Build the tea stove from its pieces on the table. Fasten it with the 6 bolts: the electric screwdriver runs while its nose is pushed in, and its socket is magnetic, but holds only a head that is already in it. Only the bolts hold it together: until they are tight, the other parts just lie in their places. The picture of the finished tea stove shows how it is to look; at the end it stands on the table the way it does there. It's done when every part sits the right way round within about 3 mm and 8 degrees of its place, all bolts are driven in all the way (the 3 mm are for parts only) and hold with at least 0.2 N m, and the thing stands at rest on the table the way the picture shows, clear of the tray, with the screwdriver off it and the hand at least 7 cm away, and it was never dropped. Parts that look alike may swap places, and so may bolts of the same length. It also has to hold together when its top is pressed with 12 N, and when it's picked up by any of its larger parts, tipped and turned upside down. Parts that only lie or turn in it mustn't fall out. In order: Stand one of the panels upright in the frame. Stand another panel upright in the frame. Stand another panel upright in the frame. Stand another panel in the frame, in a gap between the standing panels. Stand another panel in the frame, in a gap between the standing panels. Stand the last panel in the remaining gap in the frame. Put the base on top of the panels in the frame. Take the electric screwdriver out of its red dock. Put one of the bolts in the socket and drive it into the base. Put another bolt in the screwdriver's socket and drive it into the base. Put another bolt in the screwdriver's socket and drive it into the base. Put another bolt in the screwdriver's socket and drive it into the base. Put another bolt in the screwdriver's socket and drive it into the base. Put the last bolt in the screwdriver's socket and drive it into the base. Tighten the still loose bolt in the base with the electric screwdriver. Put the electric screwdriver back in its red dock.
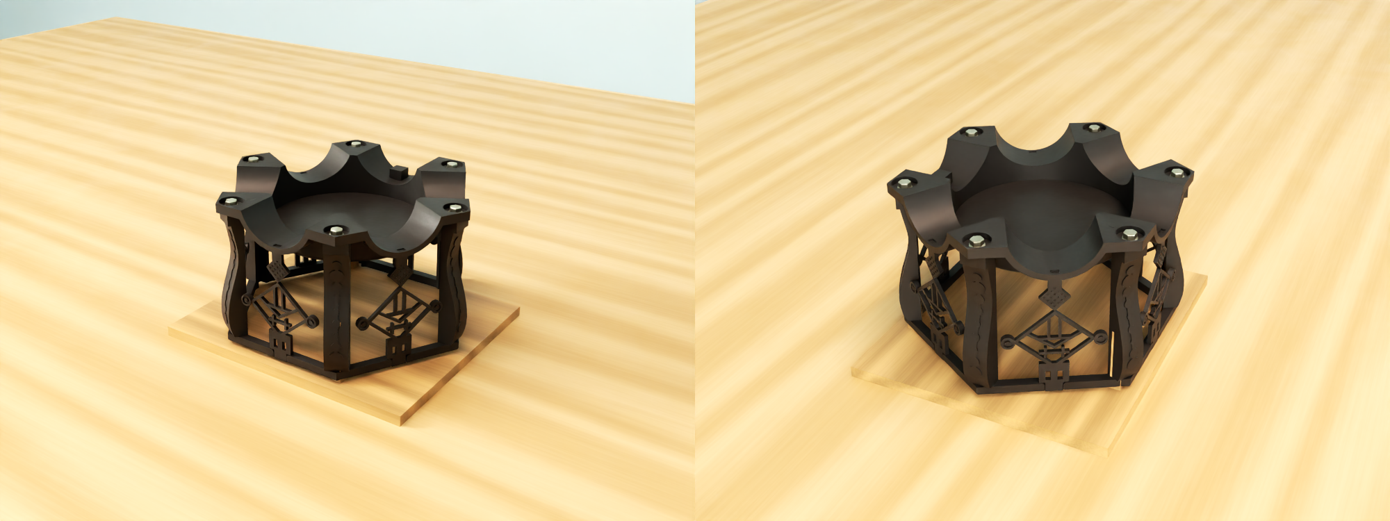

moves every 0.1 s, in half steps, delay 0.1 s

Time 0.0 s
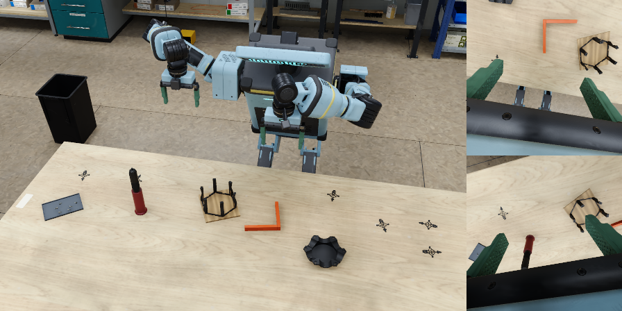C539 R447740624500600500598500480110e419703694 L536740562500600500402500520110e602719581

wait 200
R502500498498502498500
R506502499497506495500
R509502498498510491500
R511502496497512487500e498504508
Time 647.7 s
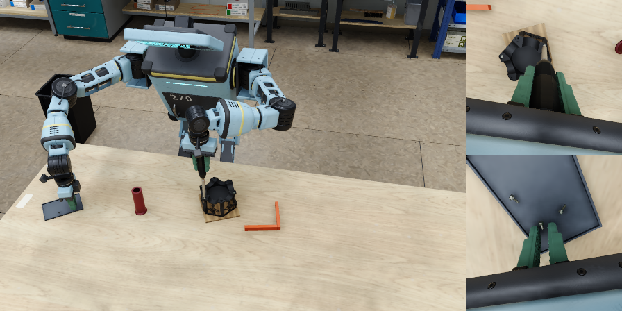C539 R336830579500600500487500599012e328742649 L468774570500600501402500520028e537735600

hold
hold
hold
hold
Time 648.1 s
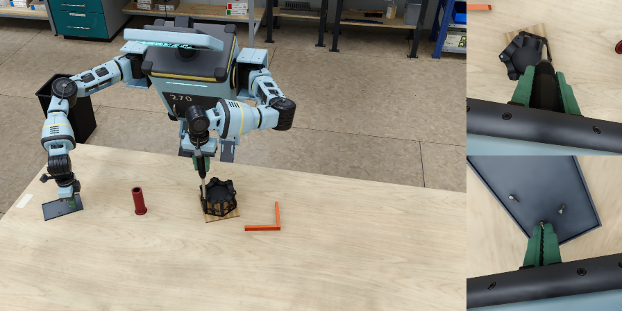C539 R337830579500600500487500599002e328742649 L468774570500600501402500520028e537735600

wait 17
R500502500 L500498500
R502496500 L500492500
R506488501500498498500 L497484504
R516476503495490497500 L489478516
R531472506489480494500e483476521 L479478534e493470503
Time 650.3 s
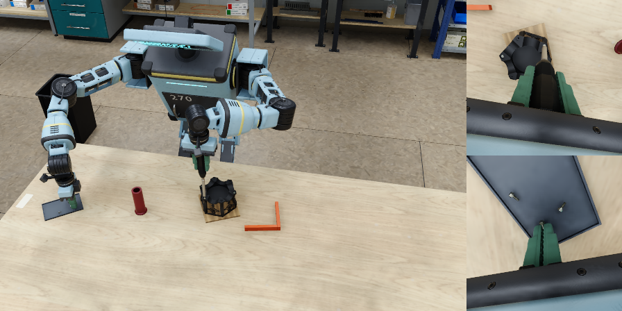C539 R337829579501600500486500599002e328741649 L467772571500600501402500520028e536734600

R553478509484466489500 L466480558e491462502
R571488512478456485500 L456486575
R584494519475450485500 L453494582
R590488520473448484500e477500532 L453490582
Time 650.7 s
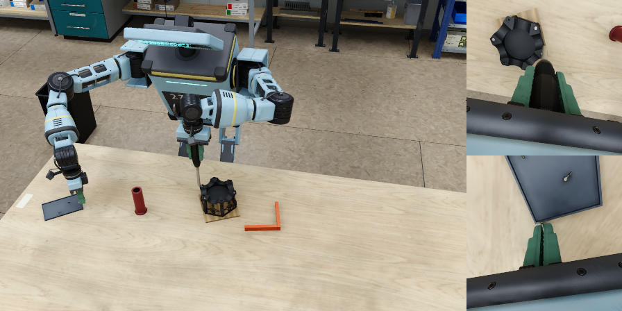C539 R348825581509599489464513592002e323739655 L461769582500600501402500520028e534729600

R590492520473446482500 L457492579
R588492518471446484500 L461492570
R588492518470450486500e489514516 L471496551
R589488516466452489500 L481496533
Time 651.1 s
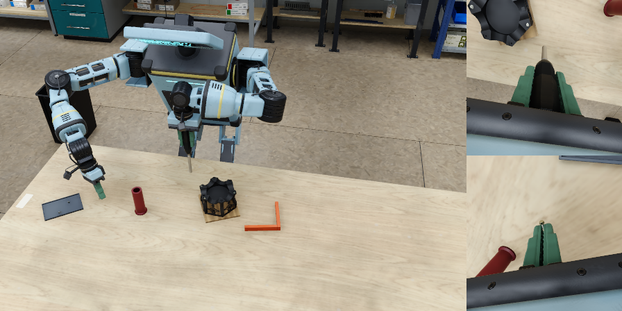C539 R368822585527593476434537565002e319740661 L451767599501600501402500520028e527726599

R590488520461454492500 L491498514
R589488522458456495500e496510507
R588490520456456495500
R586492520456458495500
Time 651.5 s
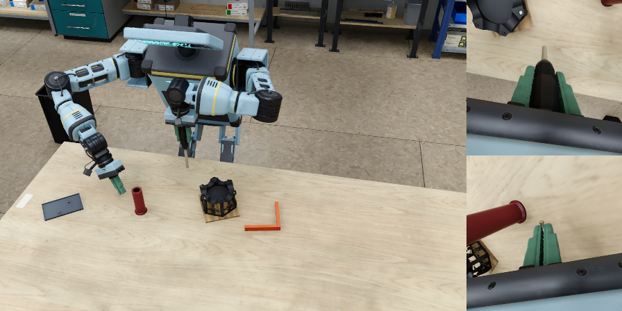C539 R387820589543582463420554526002e318743663 L449767604500600501402500520028e524725599

R589492522456458497500
R593488523454460497500
R591490523451464500500
R587490522449468502500
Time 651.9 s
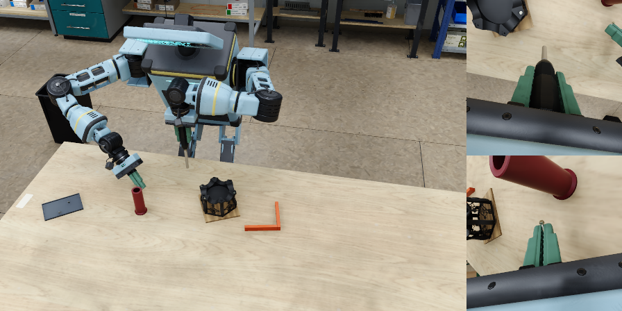C539 R408818593558567453420556480002e319750662 L449767604500600501402500520028e524725599

R587490522446472503500
R590488520444476505500
R588486518442476504500
R586486520442476504500
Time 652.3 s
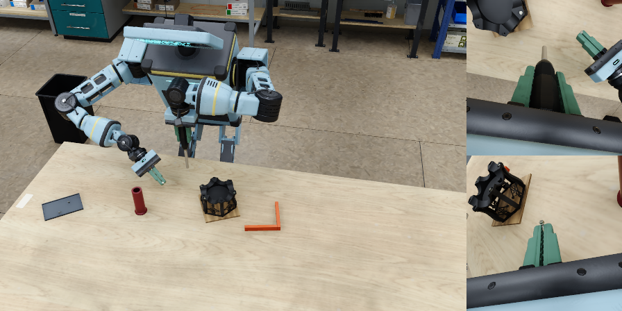C539 R427815598568548444427538443002e324770663 L449767604500600501402500520028e524725599

R579486522446478503500
R569488522454482503500
R548494514467488501500
R527498506479492502500
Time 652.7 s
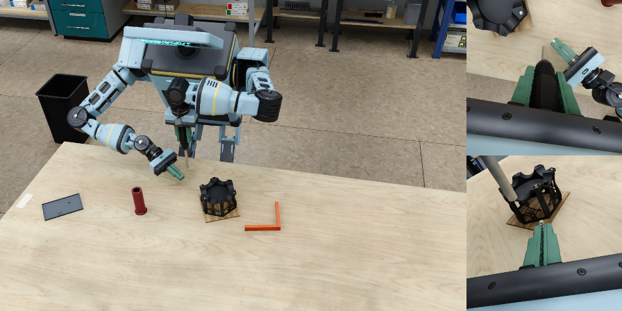C539 R445812602576528441437508423002e332786664 L449767604500600501402500520028e524725599

R514500503
hold
hold
hold
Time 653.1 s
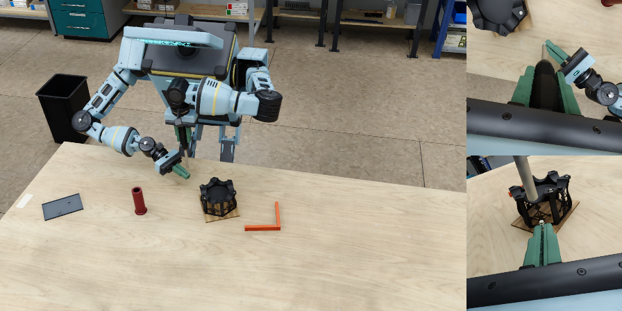C539 R449812603578523442440500420002e335790665 L449767604500600501402500520028e524725599

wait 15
L500502500
L500508500
L500518500
L500526500
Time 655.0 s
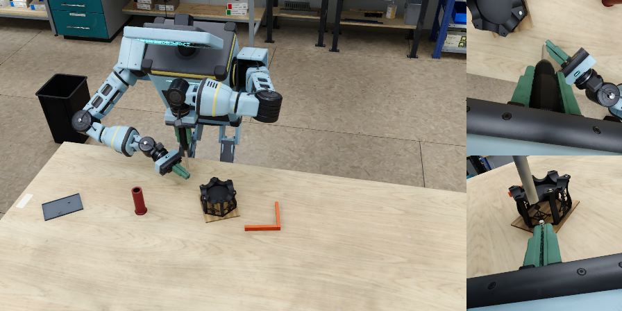C539 R449812603578523442440500420002e335789665 L449768603500600501402500520028e524726599

L500528500
L500526498
L500518498
L500510500
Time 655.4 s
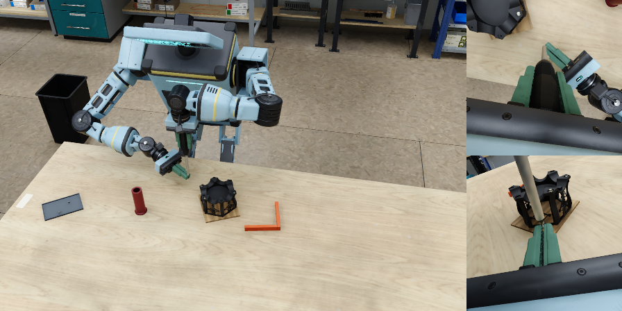C539 R449812603578523442440500420002e335789665 L449775603501600501402500520028e525729598

L498504500
L498504500500496500500
L498504500500456500500
L498504500500412500500
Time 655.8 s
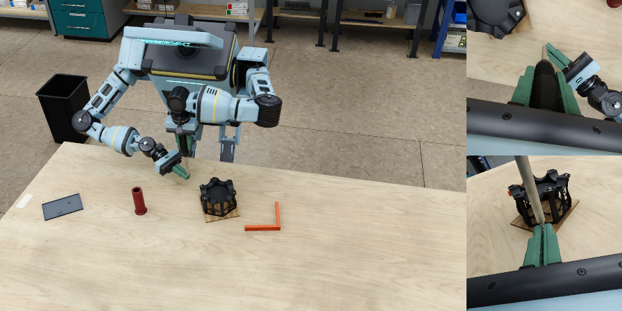C539 R449813603578524442440500420002e335789665 L449775603501600501401500515028e525730598

L500504500500390500500e504486503
L502504500500390500500
L502504502498428500500
L501504504498478500500
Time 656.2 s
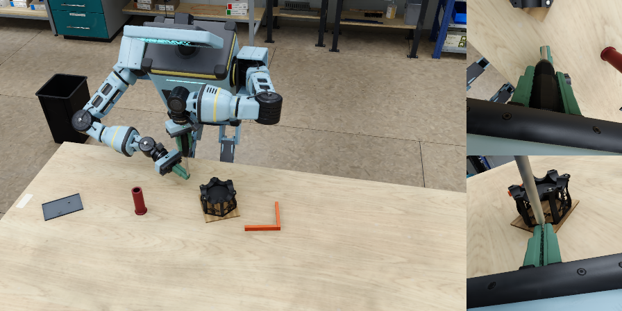C539 R449812603578524442440500420002e335789665 L449776603500600501418501443028e525728599

L499502504500538500500
L500502502500588500500
L498504502500610500500e496512497
L498506500500614500500
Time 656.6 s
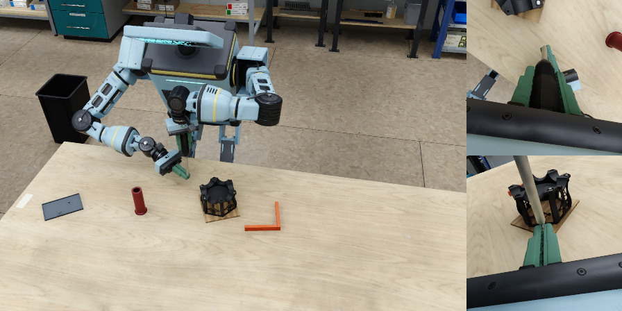C539 R449812603578524442440500420002e335789665 L448775604500600500403500477028e525729598

L500504500500616498500
L502502498500616500500e500512498
L505504497500616500500
L505502497500610500500
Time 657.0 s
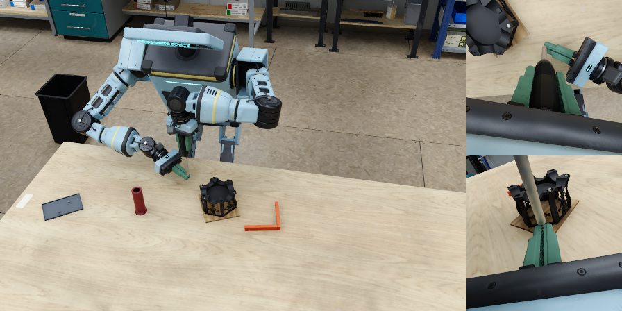C539 R449813603578524442440500420002e335790664 L449776603500600501420500560028e524731598

L502500498500572500500
L502502502498522498500
L499502504498462498500e500490502
L500500502500412500500
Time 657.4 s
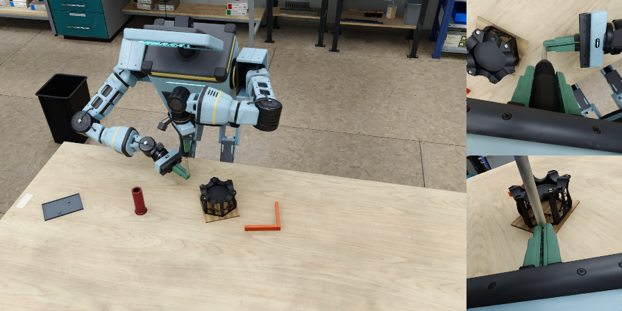C539 R449812603578524442440500420002e335790664 L449776603500600500447500585028e525734598

L500500500500390500500
L498504500502392500500e500490500
L498498500500428500500
hold
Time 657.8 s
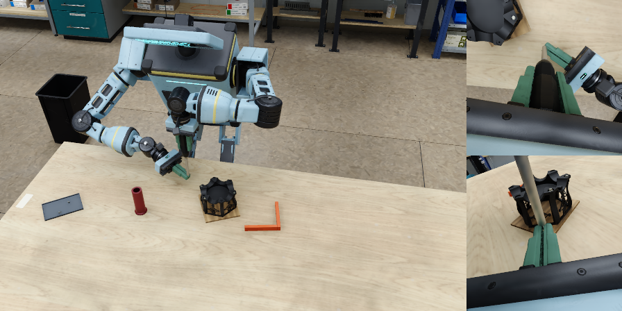C539 R449813603578524442440500420002e335790664 L449776603500600501403500525028e525731598

R498494500498500500500
hold
R500500500
hold
hold
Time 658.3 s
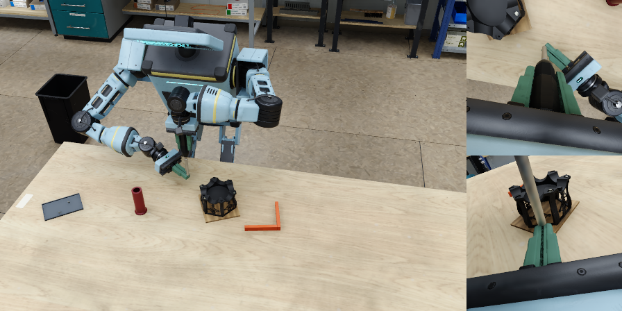C539 R449812603578523442440500420001e335790664 L449776603500600501402500521028e525730598

R500500500500500500514
R500500500500500500511
hold
hold
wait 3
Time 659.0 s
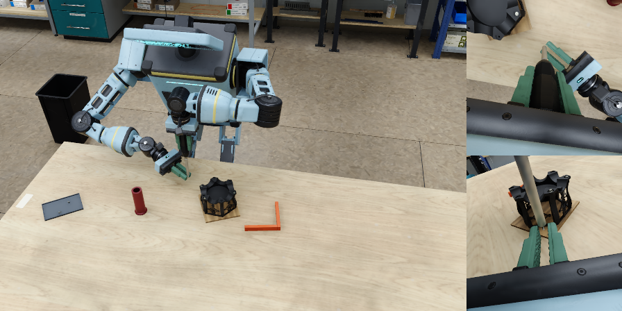C539 R449812603578523442440500420012e335790664 L449776603500600501402500521028e525730598

L502492500
L502484500
L502474500
L500466500
L500470500
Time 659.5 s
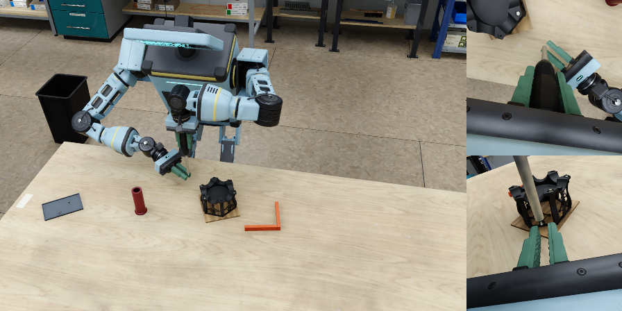C539 R449812603578523442440500420012e335790664 L449773603500600501402500521028e525729598

L498480500
L498490500
hold
hold
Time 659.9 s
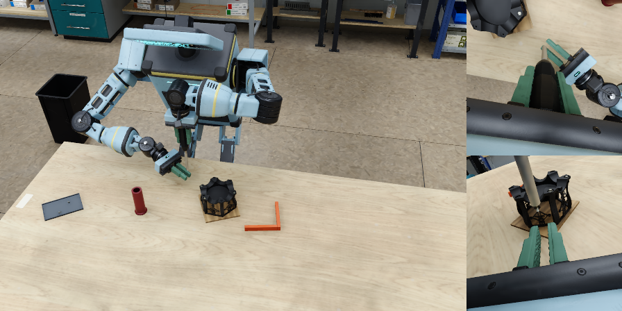C539 R449812603578523442440500420012e335790664 L449769603500600501402500521028e524727599

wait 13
R511500498497496495500 L506498499
R529500496494488489500 L517498497
R533500497492486488500 L540500492
R517502497 L566500487
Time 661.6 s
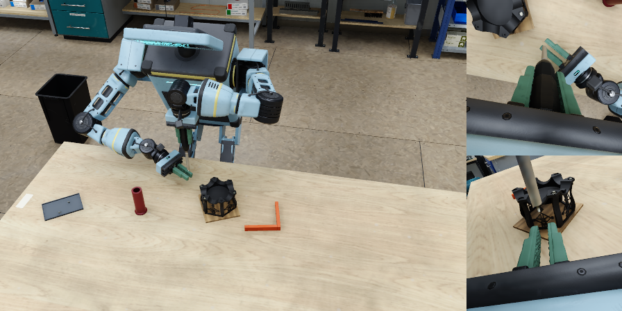C539 R452812603581519444443500418012e337792664 L450769603500600501402500521028e526727599

L585500483
L596498479e590506531
L599498475
L597498477
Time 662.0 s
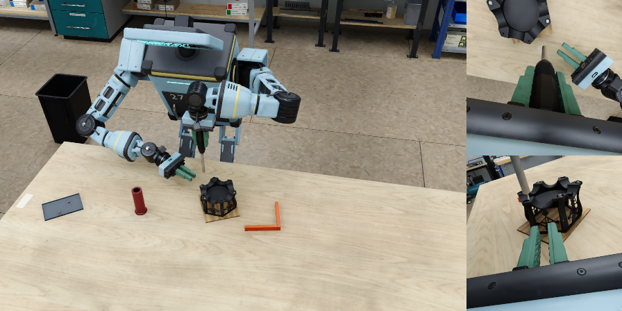C539 R454812602583516447446500416012e339794665 L468769599500600501402500521028e543729603

L586506481
L573510482
L551514488
L526514495
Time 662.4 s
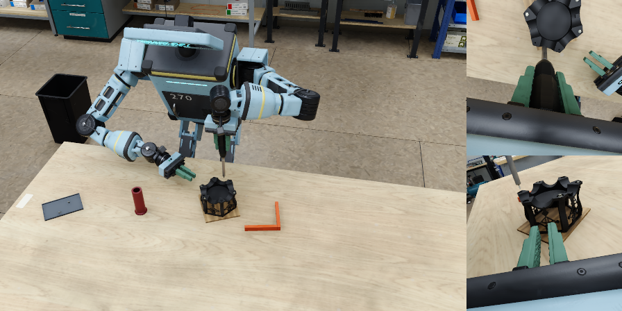C539 R454812602583516447446500416012e339794665 L487770594500600501402500521028e560733611

L508508500
hold
L500500500
hold
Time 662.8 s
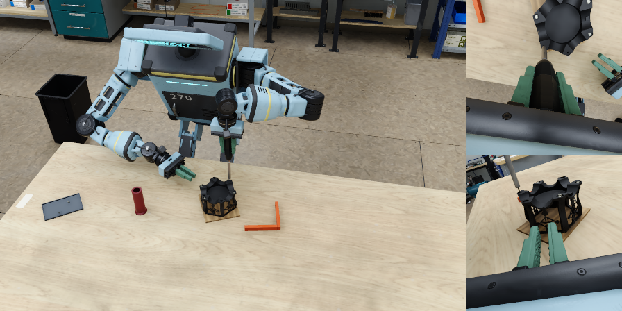C539 R454812602583516447446500416012e339794665 L490772594500600501402500521028e563734613

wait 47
L502500500
L502502500
L502504500
L502504498
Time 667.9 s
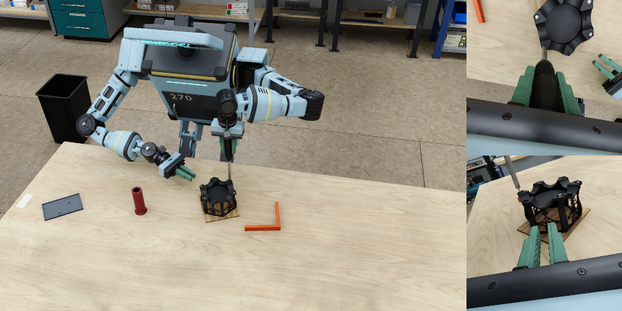C539 R454812602583516447446500416012e339794665 L490773594500600501402500521028e563735613

L502504500
L500504500
L500504500
hold
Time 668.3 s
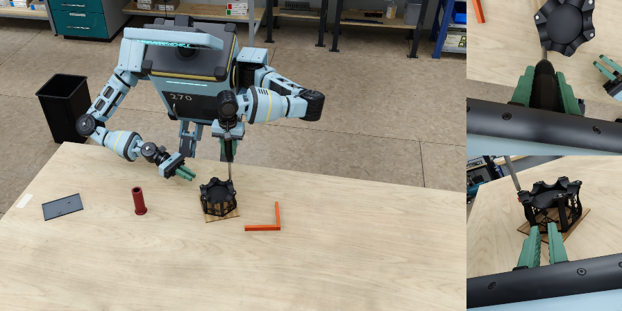C539 R454812602583516447446500416012e339794665 L491774593500600501402500521028e563735614

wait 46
L500500500
hold
L500500500
L500502500
Le500494500
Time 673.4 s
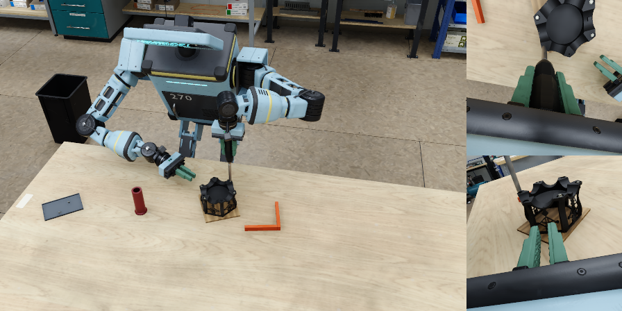C539 R454812602583516447446500416012e339794665 L491775593500600501402500521028e563735614

L500502502
L500502502
hold
hold
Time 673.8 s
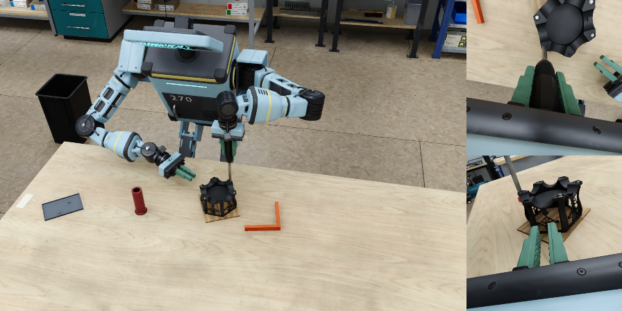C539 R454812602583516447446500416012e338795664 L491775594500600500402500521028e564735614

hold
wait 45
L500504500
L500506500
hold
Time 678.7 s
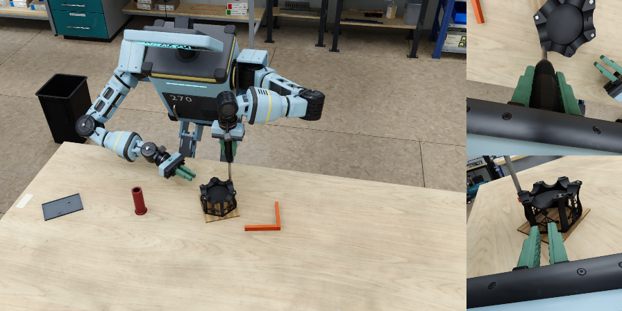C539 R454812602583516447446500416012e338795664 L491775594500600500402500521028e563735614

L500506500
hold
L500506500
hold
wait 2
